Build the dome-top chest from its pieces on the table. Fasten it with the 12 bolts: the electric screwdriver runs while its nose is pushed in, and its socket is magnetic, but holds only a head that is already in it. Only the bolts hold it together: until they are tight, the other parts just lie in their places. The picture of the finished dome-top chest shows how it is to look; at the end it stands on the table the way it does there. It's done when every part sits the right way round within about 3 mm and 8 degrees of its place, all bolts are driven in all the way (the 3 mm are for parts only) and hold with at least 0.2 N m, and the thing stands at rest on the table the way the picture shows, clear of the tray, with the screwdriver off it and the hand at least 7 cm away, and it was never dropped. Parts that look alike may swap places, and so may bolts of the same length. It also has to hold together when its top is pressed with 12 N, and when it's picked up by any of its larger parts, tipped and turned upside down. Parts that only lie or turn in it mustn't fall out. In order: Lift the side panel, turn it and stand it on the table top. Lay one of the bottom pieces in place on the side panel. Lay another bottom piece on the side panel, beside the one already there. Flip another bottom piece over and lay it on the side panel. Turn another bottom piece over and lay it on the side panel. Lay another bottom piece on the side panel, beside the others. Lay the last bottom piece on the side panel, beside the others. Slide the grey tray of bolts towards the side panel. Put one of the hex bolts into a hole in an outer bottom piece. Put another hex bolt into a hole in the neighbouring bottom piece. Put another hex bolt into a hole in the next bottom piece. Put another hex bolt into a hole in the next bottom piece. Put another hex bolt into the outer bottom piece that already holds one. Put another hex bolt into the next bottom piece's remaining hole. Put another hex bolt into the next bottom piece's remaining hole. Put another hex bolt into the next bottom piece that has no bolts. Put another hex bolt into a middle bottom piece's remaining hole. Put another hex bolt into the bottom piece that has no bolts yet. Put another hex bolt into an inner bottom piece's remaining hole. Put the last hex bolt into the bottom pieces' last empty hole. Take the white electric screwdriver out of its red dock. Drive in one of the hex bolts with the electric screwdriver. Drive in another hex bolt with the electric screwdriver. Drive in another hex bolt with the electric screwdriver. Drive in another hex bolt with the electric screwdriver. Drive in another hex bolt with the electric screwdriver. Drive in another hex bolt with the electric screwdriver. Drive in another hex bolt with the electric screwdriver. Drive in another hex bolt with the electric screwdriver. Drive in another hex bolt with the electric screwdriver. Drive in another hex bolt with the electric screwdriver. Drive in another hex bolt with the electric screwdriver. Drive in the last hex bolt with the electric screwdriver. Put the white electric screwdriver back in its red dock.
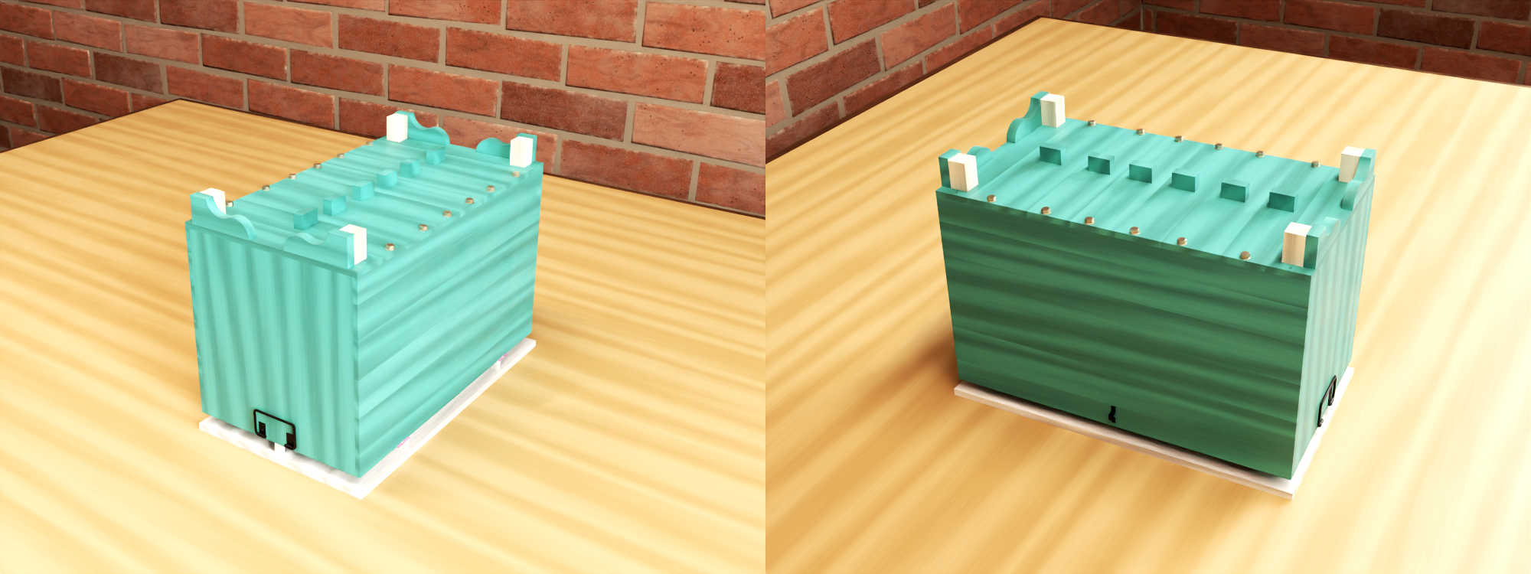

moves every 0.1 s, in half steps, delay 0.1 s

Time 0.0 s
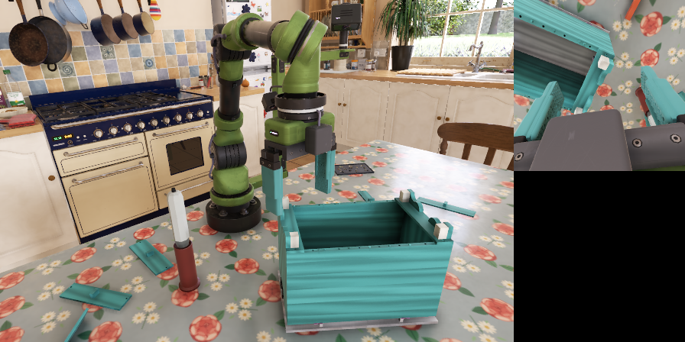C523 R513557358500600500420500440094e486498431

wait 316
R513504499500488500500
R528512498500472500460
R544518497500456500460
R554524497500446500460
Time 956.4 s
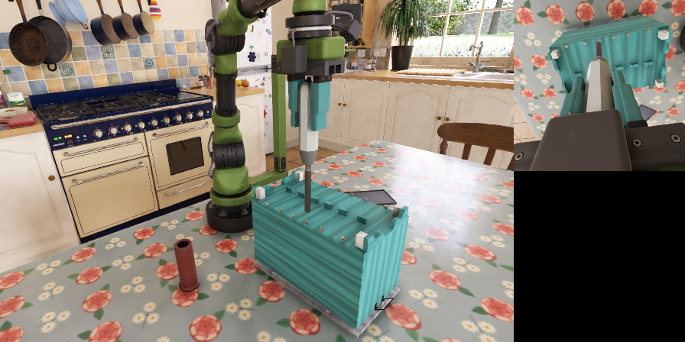C523 R519532375501600500433501574032e481494440

hold
hold
hold
hold
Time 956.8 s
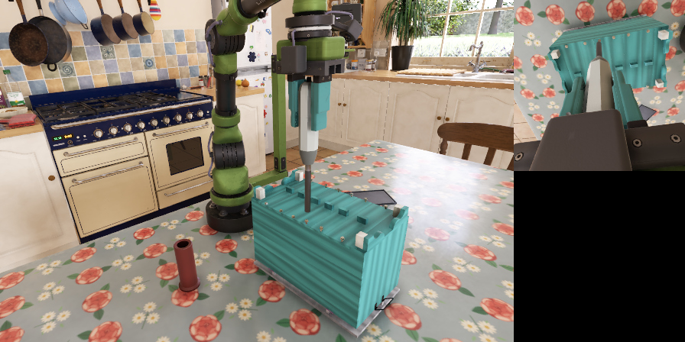C523 R519532375501600500433501574032e481494440

hold
hold
hold
hold
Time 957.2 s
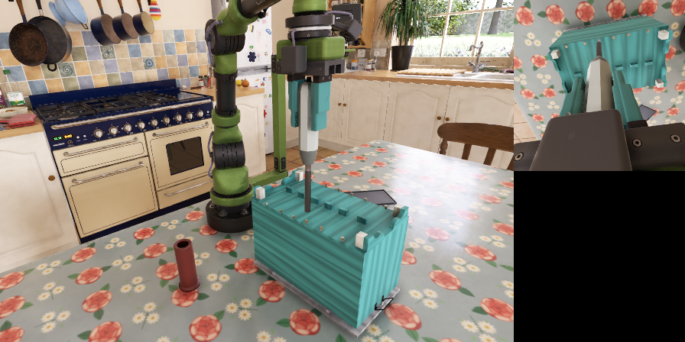C523 R519532375501600500433501574032e481494440

hold
hold
hold
hold
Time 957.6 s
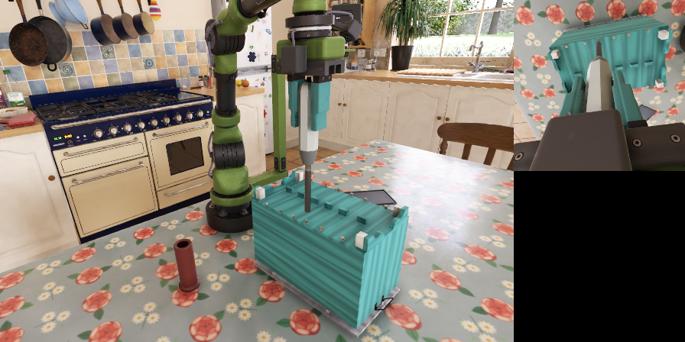C523 R519532375501600500433501574032e481494440

hold
R500510500
R499522502
R499524502
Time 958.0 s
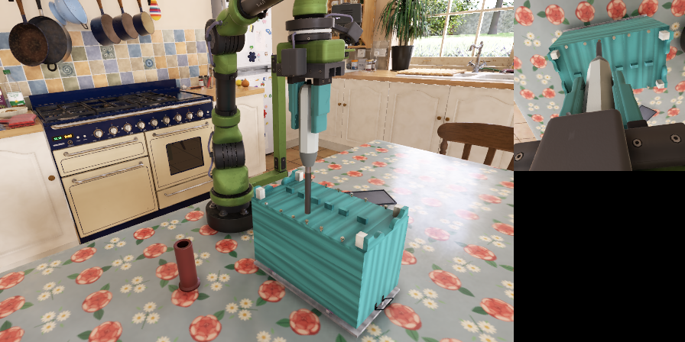C523 R519534375501600499433501574032e481494440

R500516500
R500508500
R500504500
R500504500
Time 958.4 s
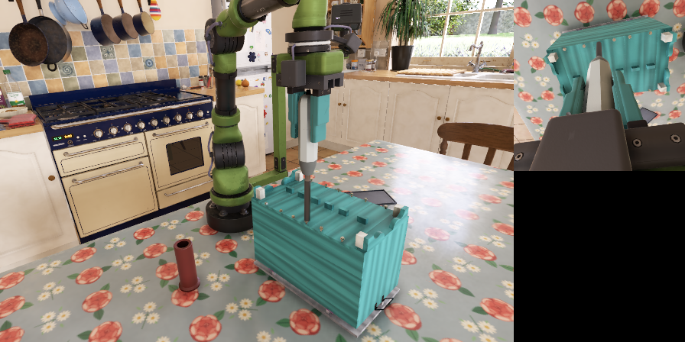C523 R519537375501600499433501574032e481494441

R498508499
R498510499
R498512499
R500512500
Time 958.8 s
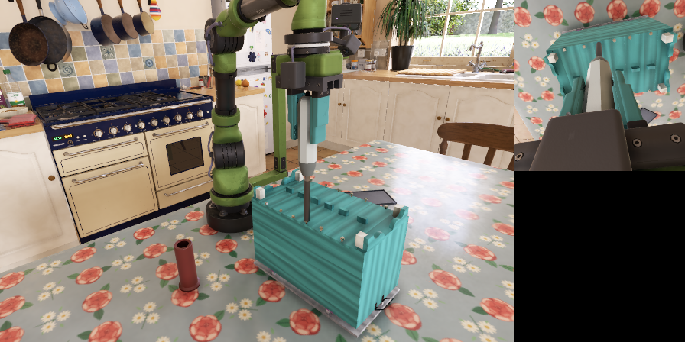C523 R518538375501600499433501574032e481494442

R500512500
R500510500
hold
hold
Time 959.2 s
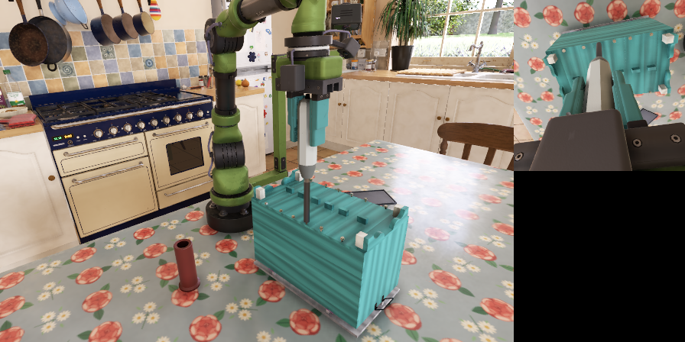C523 R518539375501600499433501574032e481494442

hold
R500508500
hold
R500508500
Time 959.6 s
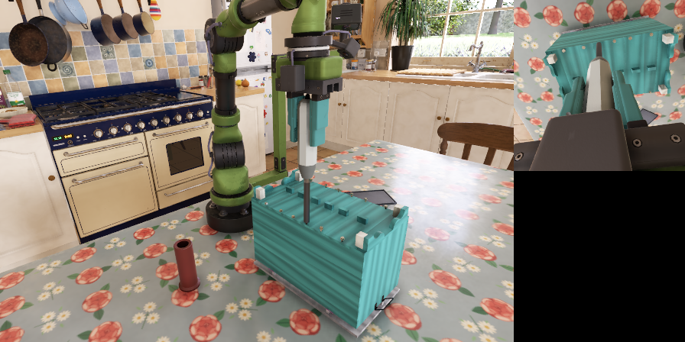C523 R518539375501600499433501574032e481494442

hold
R500508500
R500510500
hold
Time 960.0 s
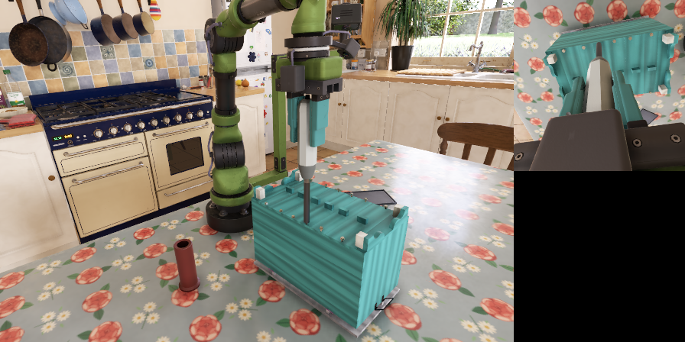C523 R518539375501600499433501574032e481494442

hold
hold
hold
hold
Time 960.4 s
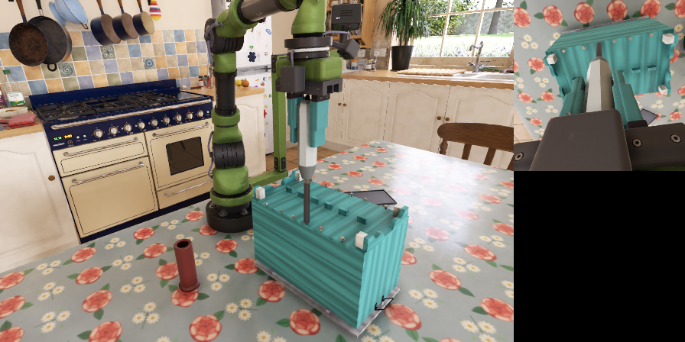C523 R518539375501600499433501574032e481494442

hold
hold
R500510500
hold
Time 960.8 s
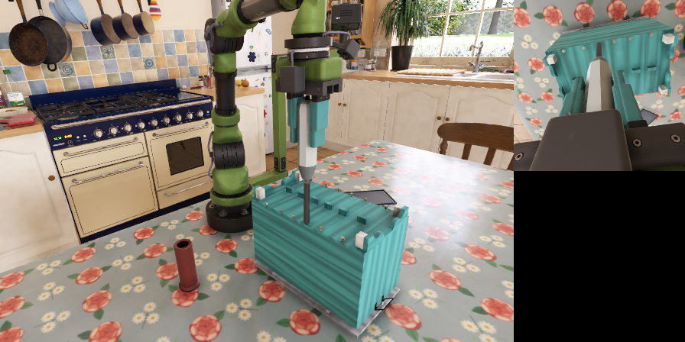C523 R518539375501600499433501574032e481494442

hold
hold
hold
hold
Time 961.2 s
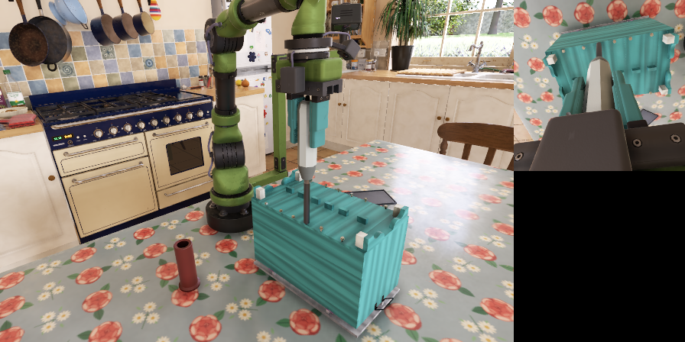C523 R518539375501600499433501574032e481494442

R500510500
hold
hold
hold
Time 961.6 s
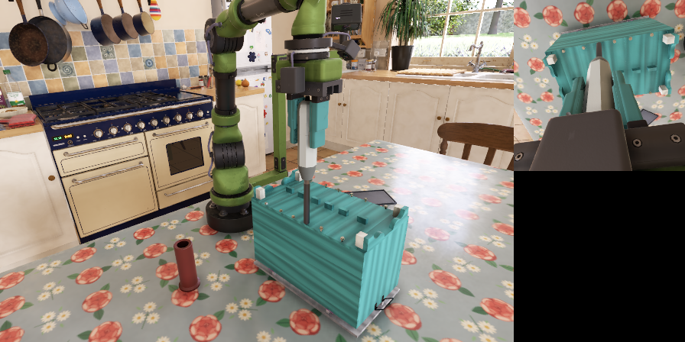C523 R518539375501600499433501574032e481494442

hold
hold
hold
hold
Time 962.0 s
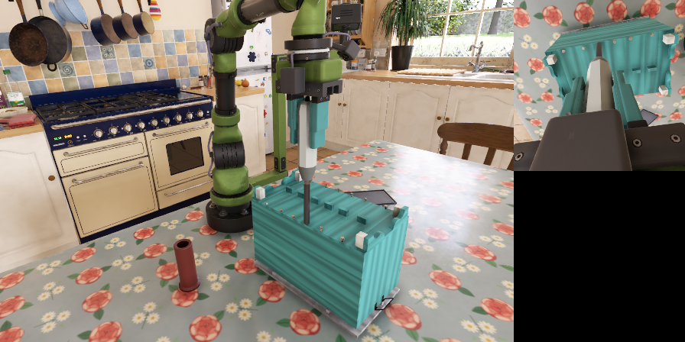C523 R518540375501600499433501574032e481494442

hold
hold
hold
hold
